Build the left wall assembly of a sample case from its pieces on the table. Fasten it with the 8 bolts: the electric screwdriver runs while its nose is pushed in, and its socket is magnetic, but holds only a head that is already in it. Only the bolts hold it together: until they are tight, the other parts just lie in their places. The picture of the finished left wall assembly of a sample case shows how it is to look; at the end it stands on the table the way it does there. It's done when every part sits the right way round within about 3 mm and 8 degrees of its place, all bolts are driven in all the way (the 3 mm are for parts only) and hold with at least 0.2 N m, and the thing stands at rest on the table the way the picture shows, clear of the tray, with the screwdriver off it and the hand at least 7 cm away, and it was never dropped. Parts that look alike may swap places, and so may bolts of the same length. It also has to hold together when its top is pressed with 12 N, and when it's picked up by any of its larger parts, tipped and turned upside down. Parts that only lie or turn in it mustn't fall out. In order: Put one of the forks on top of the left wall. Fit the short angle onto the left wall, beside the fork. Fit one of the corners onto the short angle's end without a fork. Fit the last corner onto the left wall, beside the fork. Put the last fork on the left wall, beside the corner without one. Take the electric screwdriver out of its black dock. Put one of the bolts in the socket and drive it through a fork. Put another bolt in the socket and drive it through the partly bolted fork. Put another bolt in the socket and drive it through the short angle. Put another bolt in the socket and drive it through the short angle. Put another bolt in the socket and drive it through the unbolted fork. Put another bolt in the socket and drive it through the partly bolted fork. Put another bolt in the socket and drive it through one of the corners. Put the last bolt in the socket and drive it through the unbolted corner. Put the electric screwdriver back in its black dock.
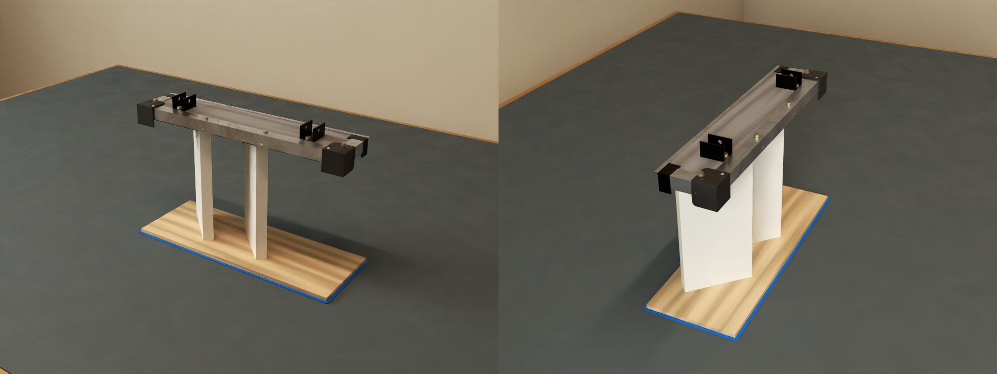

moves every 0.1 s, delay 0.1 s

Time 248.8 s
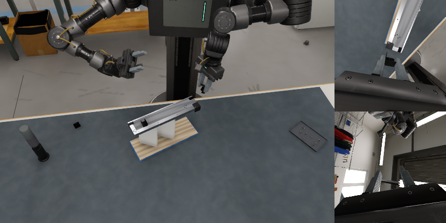C552 R474677454562439451517450585049e379694511 L532708444486599491445500583027e601626458

R492499505499502500500 L491499500 B500500421
R497499503 L496500501 B500500420
B500500424
R503500498500499500500 L503500500 B500500429
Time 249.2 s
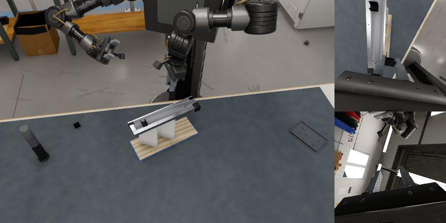C552 R446677472548438437539451578049e369694550 L499708447484599495468500595027e570625444

R506500495 L507500498500499500500 B500500435
R508500492500498499500e502500487 L511500496500498500500 B500500444
R511500490500497500500 L514500494500497500500 B500500453
R513499487500495500500 L517500493500496501500 B500500464
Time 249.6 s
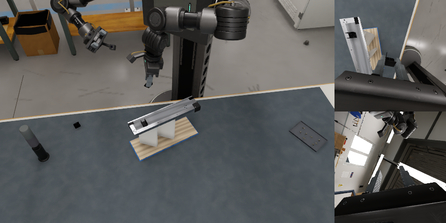C552 R430677487535438430552451569049e369694578 L479708453483599498486500599027e548625436

R514500484500495500500 L520500492500495500500 B500500475
R515499482500495500500 L522500492500495500500 B500500487
R516500482500495500500 L522500491500495500500
R514500484500495500500 L520500492500495500500
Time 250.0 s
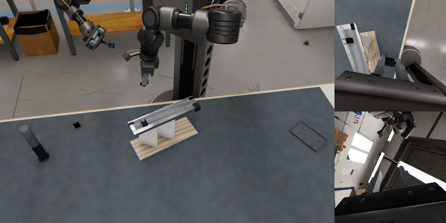C552 R429677489534438429553451569049e371695583 L477708454483599498488500599027e544626432

R510500488 L514500494500496500500
R505500494501498500500 L507500498
R502500499 L503500500
hold
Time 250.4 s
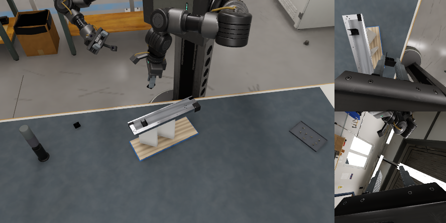C552 R433677483538438431549450571049e372696576 L483708451483598497482500598027e550626431

hold
hold
hold
hold
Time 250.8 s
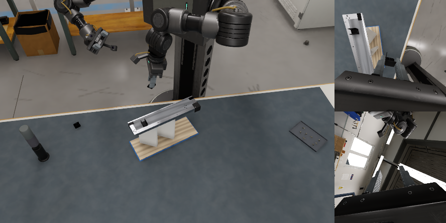C552 R434677483538439431549450571049e372696576 L483708451483599497482500598027e550626431

hold
hold
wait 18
L500500500501498500500
L500499501503494500500
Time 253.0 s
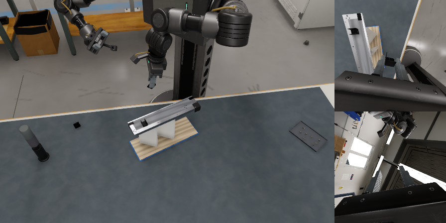C552 R433677483538439431549450571049e372696576 L483708451483599497482500598027e550626431

L500497502506488500500
L499496502509482499500
L499496502512477499500
L498495502514473499500
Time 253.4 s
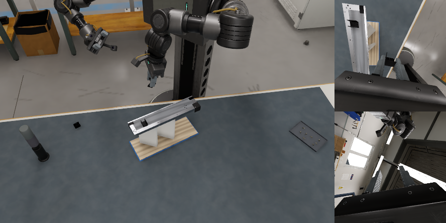C552 R434677483538439431549450571049e372696576 L483707452484599503463491593027e551627430

L497494503515470499500
L497494503516469499500
L497493503516468499500
L497493502515469499500e514510494
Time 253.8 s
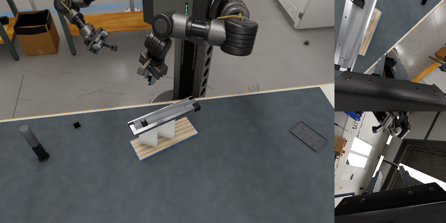C552 R433677483538439431549450571049e372696576 L482705453481597517429474565027e555631428

L497493502515469499500
L496493502516469499500
L496493502517468499500
L495493501517469499500
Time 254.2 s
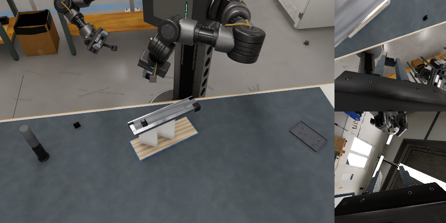C552 R433677483538439431549450571049e372696576 L480702454472592528409466521027e561636425

L495494501517469499500
L495493499518470500500e520516496
L494492498520471500500
L493493496522473501500
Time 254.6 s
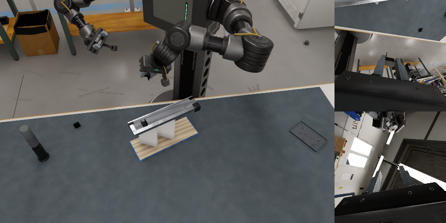C552 R433677483538439431549450571049e372696576 L478699454459584535410467472027e568643423

L493493494524475502500
L492494491526477504500
L492494488528480506500
L491495486530484508500
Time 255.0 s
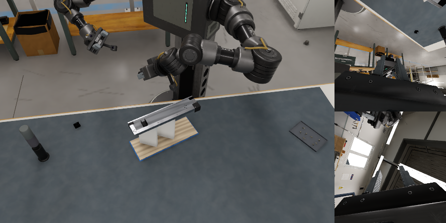C552 R433677483538439431549450571049e372696576 L475696451442568545427482434027e577654421

L490495484531488511500
L490496481531491512500
L490497477532492511500
L491500472533493507500e503539505
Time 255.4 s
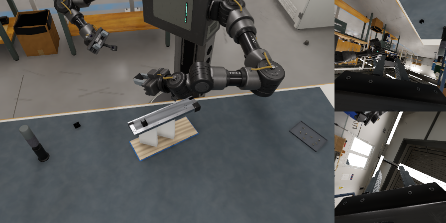C552 R434677483538439431549450571049e372696576 L471694444426537557441505420027e585670422

L492503469533493503500
L492507467534493498500
L492511465534493494500
L493515464533494490500
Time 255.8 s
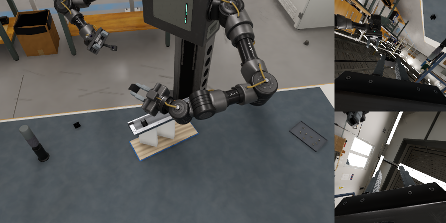C552 R433677483538439431549450571049e372696576 L468696431420507559449542425027e585685424

L495517462532495486500
L495519462531497483500
L495520463529498482500
L495520464529498481500
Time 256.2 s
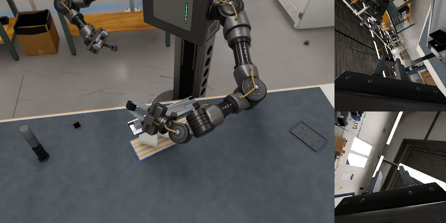C552 R434677483538439431549450571049e372696576 L466703415417498555466580451027e577693425

L496519464528498481500
L496517467526498482500
L497516472522499485500
L498516479517499488500
